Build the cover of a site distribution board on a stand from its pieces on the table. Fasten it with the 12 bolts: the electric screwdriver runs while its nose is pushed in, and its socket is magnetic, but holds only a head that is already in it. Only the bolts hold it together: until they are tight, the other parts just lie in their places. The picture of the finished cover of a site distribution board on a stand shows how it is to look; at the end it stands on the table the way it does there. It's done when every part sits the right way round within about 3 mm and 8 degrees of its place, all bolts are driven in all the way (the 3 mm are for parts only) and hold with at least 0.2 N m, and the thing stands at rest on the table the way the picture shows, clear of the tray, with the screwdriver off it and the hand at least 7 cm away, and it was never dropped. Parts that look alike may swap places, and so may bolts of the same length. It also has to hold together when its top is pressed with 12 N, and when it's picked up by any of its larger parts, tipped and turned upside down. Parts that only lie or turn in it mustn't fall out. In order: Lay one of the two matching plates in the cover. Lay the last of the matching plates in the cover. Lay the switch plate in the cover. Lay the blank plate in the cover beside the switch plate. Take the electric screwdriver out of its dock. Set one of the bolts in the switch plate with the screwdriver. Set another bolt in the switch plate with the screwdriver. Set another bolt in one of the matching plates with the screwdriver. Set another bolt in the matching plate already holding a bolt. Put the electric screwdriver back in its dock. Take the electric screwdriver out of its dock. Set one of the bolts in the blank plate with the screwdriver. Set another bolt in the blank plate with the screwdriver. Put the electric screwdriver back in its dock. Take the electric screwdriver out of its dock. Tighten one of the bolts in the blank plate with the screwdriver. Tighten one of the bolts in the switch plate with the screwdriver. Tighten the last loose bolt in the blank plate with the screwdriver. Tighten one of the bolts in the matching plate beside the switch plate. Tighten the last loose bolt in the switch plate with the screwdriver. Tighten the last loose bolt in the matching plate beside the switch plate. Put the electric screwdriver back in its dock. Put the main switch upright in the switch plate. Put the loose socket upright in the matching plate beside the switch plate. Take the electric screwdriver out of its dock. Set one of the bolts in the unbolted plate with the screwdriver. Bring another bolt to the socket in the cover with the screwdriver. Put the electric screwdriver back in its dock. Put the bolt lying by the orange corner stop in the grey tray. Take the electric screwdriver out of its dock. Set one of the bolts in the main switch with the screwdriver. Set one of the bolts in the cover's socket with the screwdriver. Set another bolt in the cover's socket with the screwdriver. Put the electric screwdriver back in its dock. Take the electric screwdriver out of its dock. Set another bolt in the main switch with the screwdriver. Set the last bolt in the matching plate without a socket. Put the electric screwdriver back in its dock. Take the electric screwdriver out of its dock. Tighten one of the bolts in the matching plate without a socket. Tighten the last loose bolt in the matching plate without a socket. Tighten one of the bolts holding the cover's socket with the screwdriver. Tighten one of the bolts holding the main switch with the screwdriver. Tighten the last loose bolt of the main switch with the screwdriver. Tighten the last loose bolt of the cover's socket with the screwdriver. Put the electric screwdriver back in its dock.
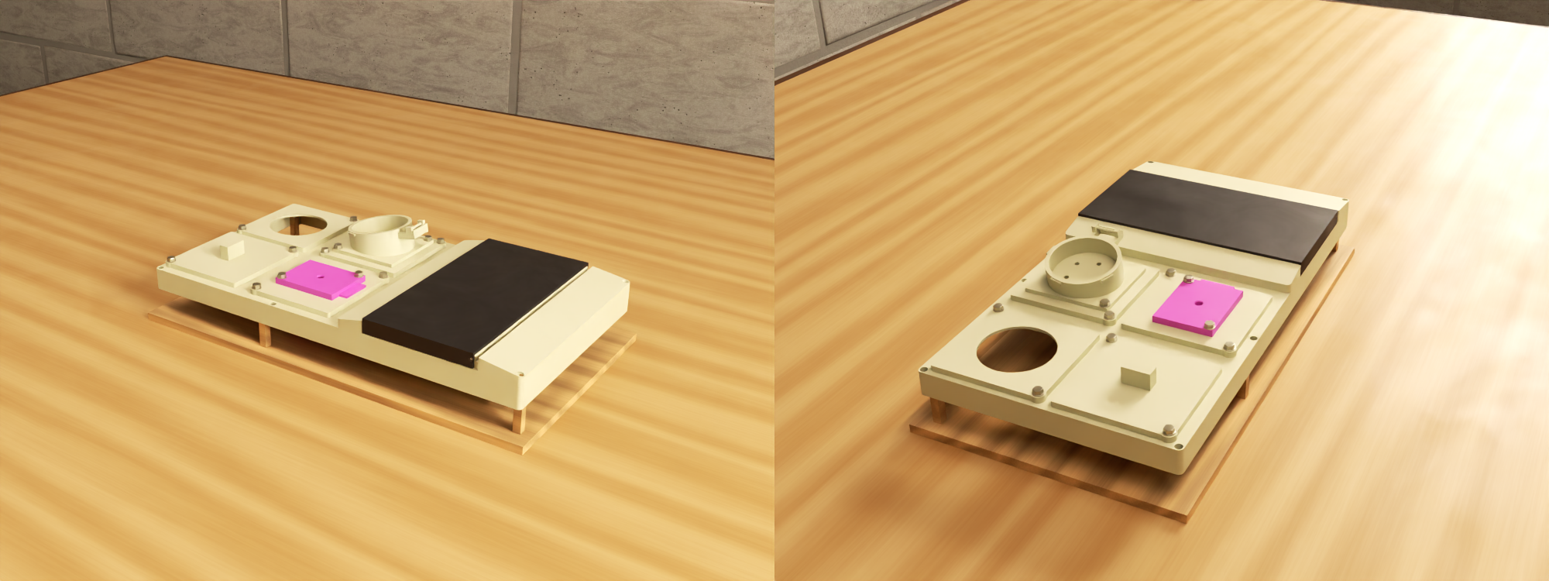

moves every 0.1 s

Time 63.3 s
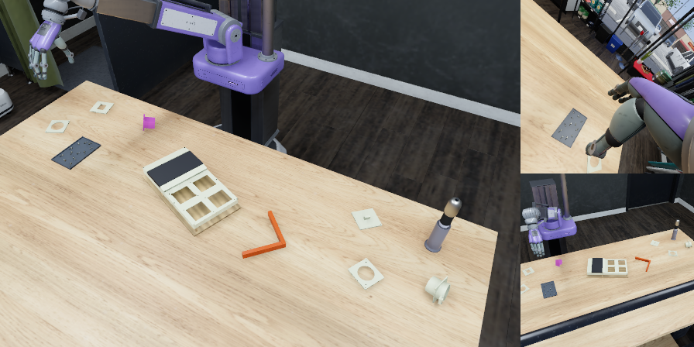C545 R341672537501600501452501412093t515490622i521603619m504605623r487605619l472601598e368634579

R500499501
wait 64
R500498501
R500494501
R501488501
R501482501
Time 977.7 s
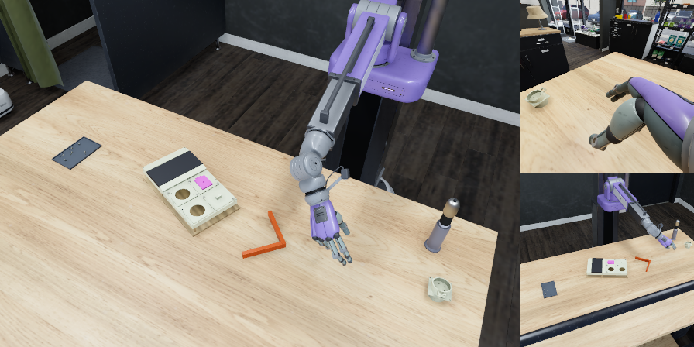C545 R557724408555583491488497401076t515506624i523596621m506596624r492530575l483531566e541681463

R526498492496483507500t501511499i500494502m500493500l501500497
R526498492496483507500t500502499i500498500m500498499r500500499l501500501
R526499492496483507500t499490499i500503499m500503499r499501503l499501504
R525499492496483507500t499483499i501506499m501507499l499501505
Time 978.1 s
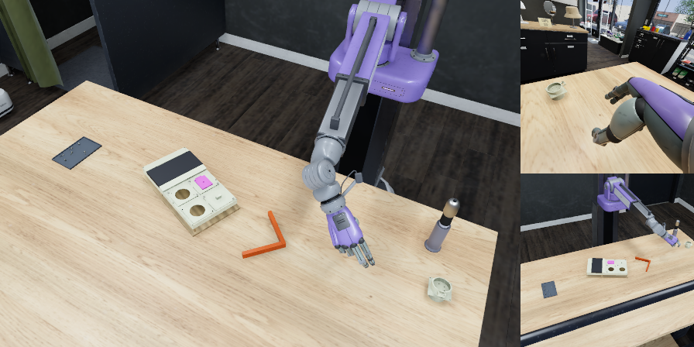C545 R568724404547588499514492401066t515511623i523592622m506592623r492530574l483531565e547680455

R525498492496483507500t500490499i501501500m501502500r500501503l499501504
R525498492496483507500t500494499i500501500m500501500r500501502
R525498492496483507500t500500499i500498500m500499500l500501502
R524499492496483507500i500499500m500499500r500500501l500501502
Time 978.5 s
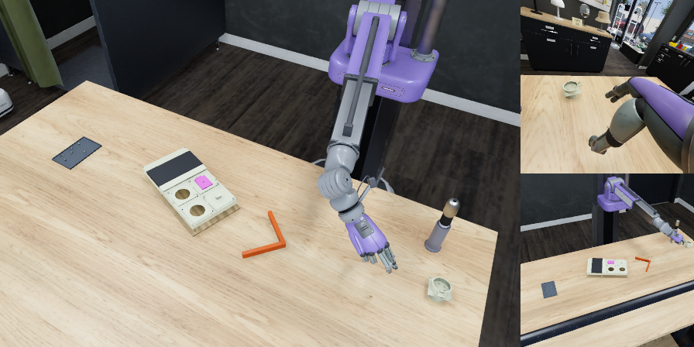C545 R579724400536593505540489409079t515501622i524594622m506595623r491532577l482532569e554678446

R524499492496483507500t500502500i500499500m500498500
R524498492495483507500i500499501m500498500
R525497492496483507500i500497501l500500501
R524497493496484507500t500501500i500496501
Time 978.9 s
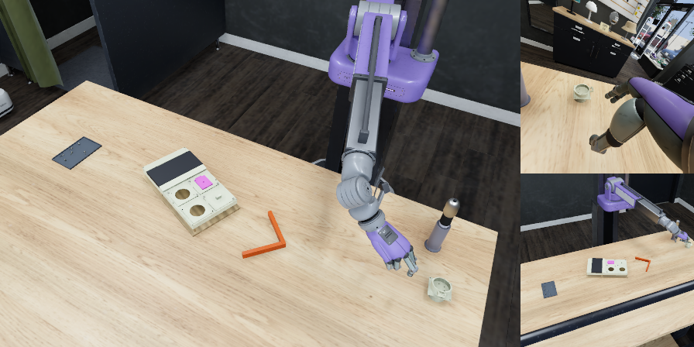C545 R589725396525597506562489423076t515502622i524592622m506593623r491531578l482533570e562677437

R525498494496483507500t500506500i500493501m500497500r500499498l501500499
R526498494496483507500t501515500i499490501m500492500r500499496l501499497
R525498493496483507500t501519499i499488501m500490500r500499496l502499496
R525499492496483507500t501521497i499489500m500489499r500499496l502499496
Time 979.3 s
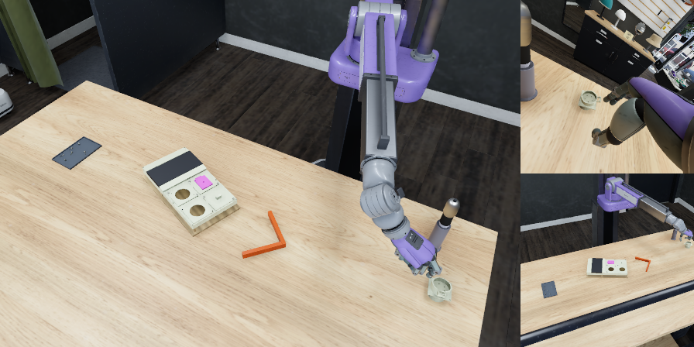C545 R600724393512599505581493441053t516516622i523581624m506586623r492531576l483532567e573674429

R526499491496484507500t500509499i500495500m500494499r500499496l502500496
R527501491497486506500t499487501i501509499m500504500r500501503l499501504
R526503492497489505500t499486502i501507500m500503501r500501503l499502504
R523504493498492503500t499487501i501508500m500505501
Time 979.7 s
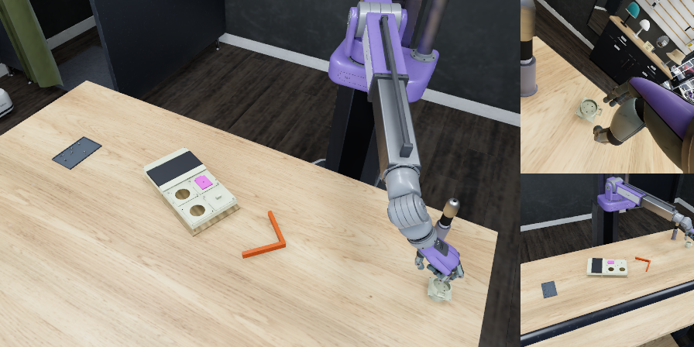C545 R610726389502600502592499460054t515514622i524583623m506584623r492531577l482532568e584673421

R520504494498494502500m500502500r500500501l500500502
R514504496
R510502498
R505500500l500500502
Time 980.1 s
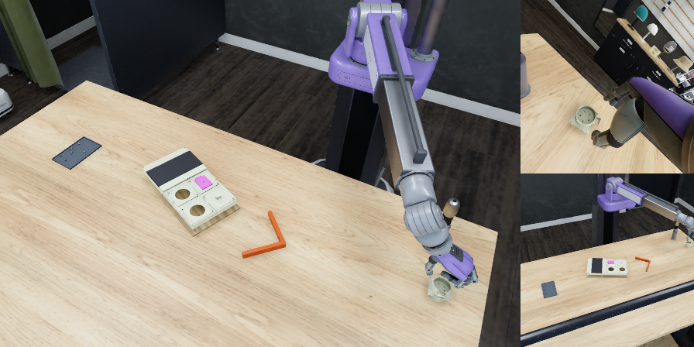C545 R617728386500600501594500465062t515509622i524587623m506586623r492531578l482532569e591675418

hold
hold
hold
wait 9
R500502503
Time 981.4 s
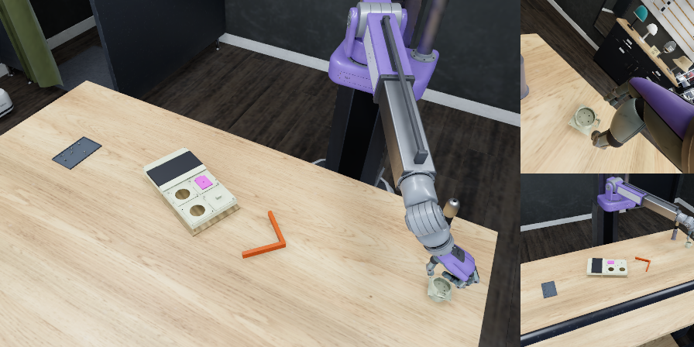C545 R618728386500600501594500465063t515509622i524587623m506586623r492531578l482532570e591675418

R502507504
R503515506
R504521507
R504523507500499500500
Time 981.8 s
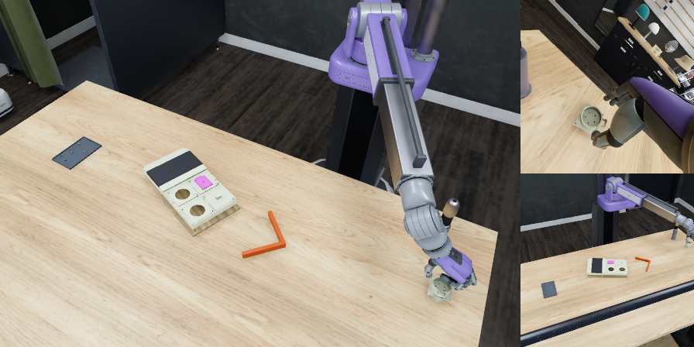C545 R619734388500600501594500465063t515509622i524587623m506586623r492531578l482532570e592680420

R503521506
R502517505
R501513503
R501509501
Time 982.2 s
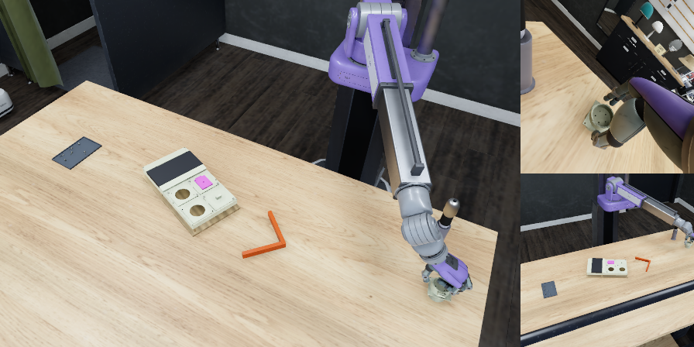C545 R620742390500600501594500466063t515509622i524587623m506586623r492531578l482532570e593688421

R500505501
hold
hold
R500499501
hold
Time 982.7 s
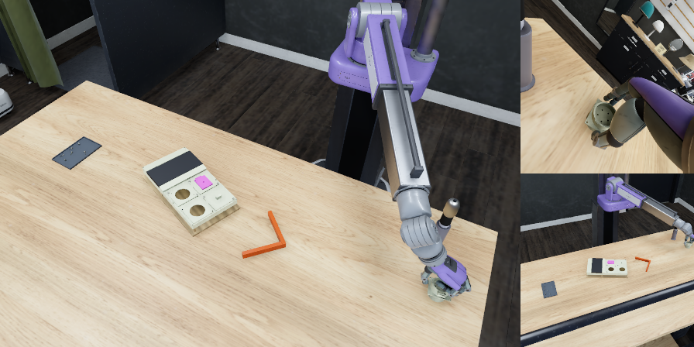C545 R620744390500600501594500465063t515509622i524587623m506586623r492531578l482532570e593689421

Rt500501500i500503500m500499500
Rt500505500i499500500m500496500
Ri500499500m500495500
R500498500i500498500
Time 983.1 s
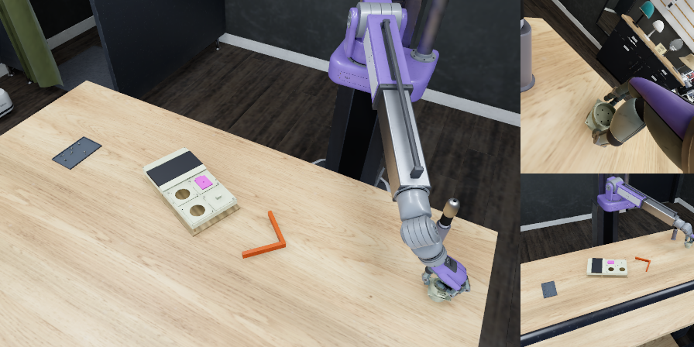C545 R620744390500600501594500466056t515513622i524586623m506582623r492531578l482532570e593689421

Ri500498500
Ri500497500
Ri500497500
Ri500497500
Ri500501500m500499500
Rt500506499i500499500m500497500r500500497l501500498
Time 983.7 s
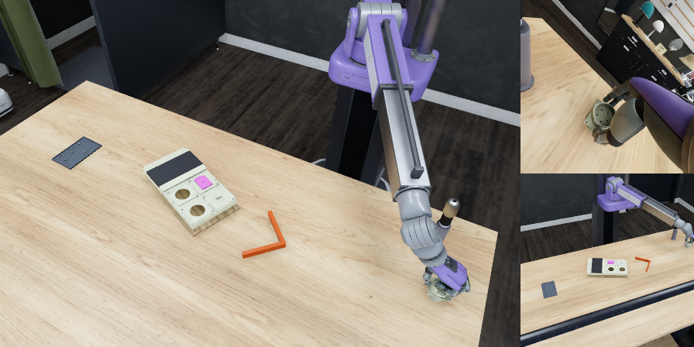C545 R620744389500600501594500466053t515514622i524583623m506580623r492531578l482532570e593689420

Rt501507499i500498500m500495499r500499496l501499496
Rt501507499i500497500m500495499r500499496l502499496
Rt500506499r500499496l502499496
Rt500506499i500498500m500496499r500499496l501499496
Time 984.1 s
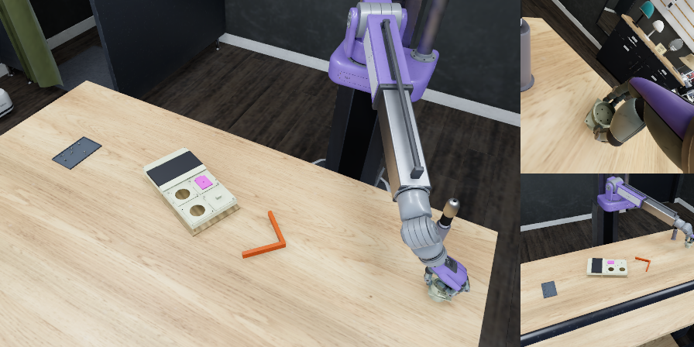C545 R620744390500600501594500466046t516518622i524581623m506578623r492530574l483531565e593689420

Rm500495499r500499496l501499496
Ri500498500m500494499r500499496l501499496
Rt499506499i500498500r500499496l501500497
Rr500499496
Rt500508499i500498500r500499496l500501498
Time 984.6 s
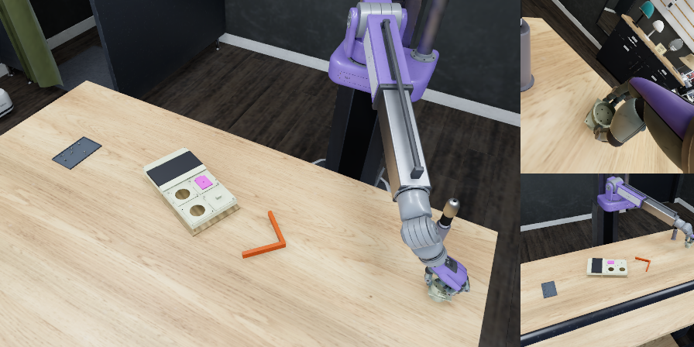C545 R620744389500600501594500466045t515518622i524579623m506578623r492528568l484530559e593689420

Rm500493500r500500496
Ri500498500l500501499
Rm500493499r500500497l500501499
hold
Rr500500497
hold
Rt500509498
R499498502
R499496501
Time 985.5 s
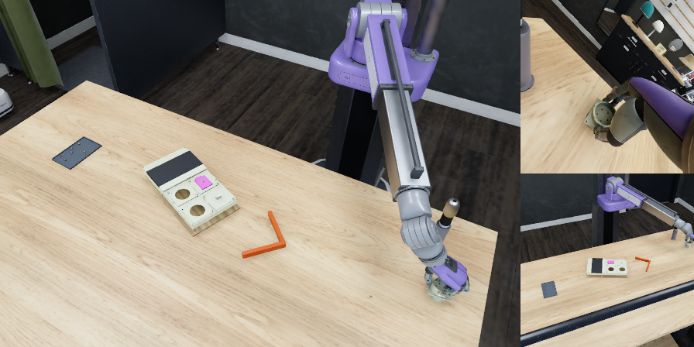C545 R620744390501600501594500466045t515518622i524578623m506577623r492528564l483531557e593689420

R499494501
R500491501
R500491502
R500492501
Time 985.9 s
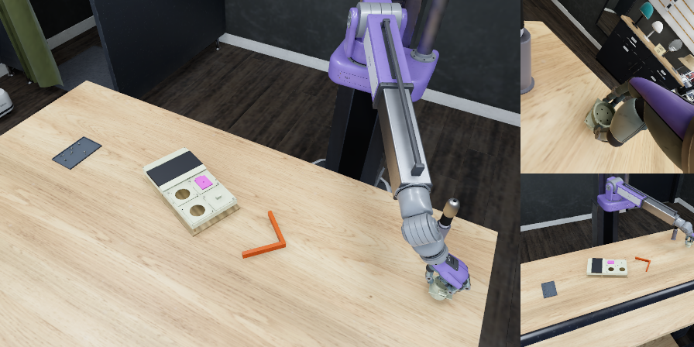C545 R620741390500600501594500466045t515518622i524578623m506577623r492528564l483531557e593687420

R499494501
hold
hold
hold
Ri499498500
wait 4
Rt499508499
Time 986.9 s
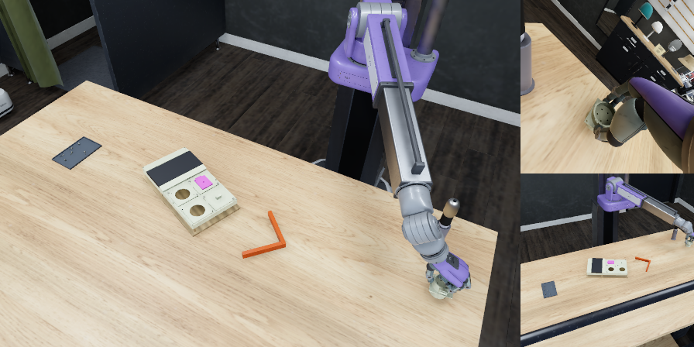C545 R620740390500600501594500466045t515518622i523578623m506577623r492528564l483531557e593686420

hold
hold
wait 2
Rt500509498
hold
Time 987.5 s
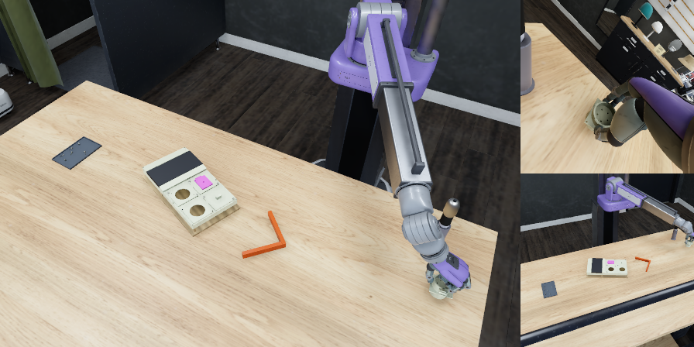C545 R620740390500600501594500466045t515518622i523578623m506577623r492528564l483531557e593686420

hold
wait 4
Rt501508499
hold
hold
